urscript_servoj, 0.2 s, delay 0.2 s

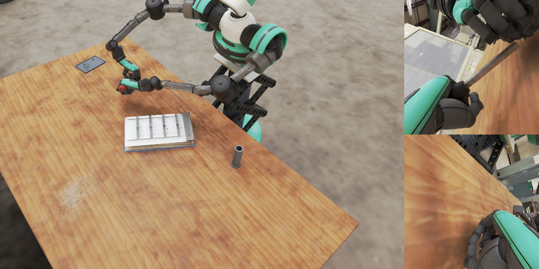R joints 88 61 -94 73 131 -80 -142, 516 -304 6, 29 28 -91, -72 70 -1, 0, tips 18 40 106, 19 52 108, 7 44 70, -10 40 63, -21 40 57. L joints 75 -1 -86 61 6 -18 30, 643 -224 37, 65 -22 -73, -23 86 -46, 0, tips 35 -64 103, 20 -38 67, 6 -36 68, -9 -32 63, -22 -31 61. Torso joints 180. Base. Camera 1182 938 1115, -48 -48 -74, -75 66 6
servoj([1.5352, 1.0626, -1.6360, 1.2757, 2.2874, -1.4006, -2.4767]) # right
rq_move(255) # right
set_thumb([0.018, 0.040, 0.106]) # right
set_index([0.019, 0.052, 0.108]) # right
set_middle([0.007, 0.044, 0.070]) # right
set_ring([-0.010, 0.040, 0.063]) # right
set_little([-0.021, 0.040, 0.057]) # right
servoj([1.3163, -0.0126, -1.4983, 1.0584, 0.1133, -0.3115, 0.5225]) # left
rq_move(255) # left
set_thumb([0.035, -0.064, 0.103]) # left
set_index([0.020, -0.038, 0.067]) # left
set_middle([0.006, -0.036, 0.068]) # left
set_ring([-0.009, -0.032, 0.063]) # left
set_little([-0.022, -0.031, 0.061]) # left
set_torso([0.180])
set_base([0.000, 0.000, 0.0000])

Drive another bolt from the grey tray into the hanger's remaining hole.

servoj([1.5349, 1.0636, -1.6358, 1.2769, 2.2877, -1.3998, -2.4774]) # right
set_thumb([0.019, 0.044, 0.104]) # right
set_index([0.020, 0.047, 0.105]) # right
set_middle([0.007, 0.044, 0.068]) # right
set_ring([-0.010, 0.041, 0.061]) # right
set_little([-0.021, 0.040, 0.056]) # right
servoj([1.3060, -0.0265, -1.4942, 1.0450, 0.1028, -0.3118, 0.5228]) # left
set_thumb([0.035, -0.065, 0.102]) # left
set_index([0.021, -0.045, 0.056]) # left
set_middle([0.005, -0.046, 0.059]) # left
set_ring([-0.011, -0.042, 0.054]) # left
set_little([-0.021, -0.040, 0.048]) # left
set_base([0.000, 0.000, -0.0003])
